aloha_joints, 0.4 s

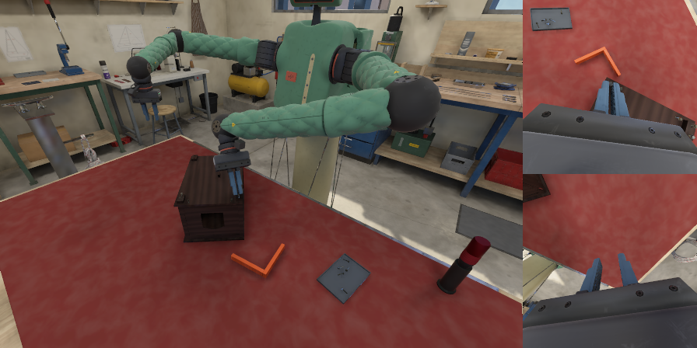R joints 108 71 -111 115 -86 84 -2, 676 -436 1042, 0 1 -100, 71 -71 -1, 30. L joints 94 34 -109 114 61 -103 140, 735 163 965, 32 53 -79, 86 -51 0, 6. Torso joints 706. Base. Camera 1141 603 1434, -63 -53 -56, -65 76 1
[1.645, 0.599, -1.901, 1.990, 1.070, -1.795, 2.441, 0.06, 1.885, 1.236, -1.940, 1.999, -1.509, 1.460, -0.043, 0.27, 0.706, 0.000, 0.000, 0.000]

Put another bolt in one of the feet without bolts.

[1.642, 0.599, -1.902, 1.989, 1.069, -1.795, 2.442, 0.19, 1.884, 1.236, -1.940, 1.998, -1.507, 1.461, -0.044, 0.27, 0.706, 0.000, 0.000, 0.000]
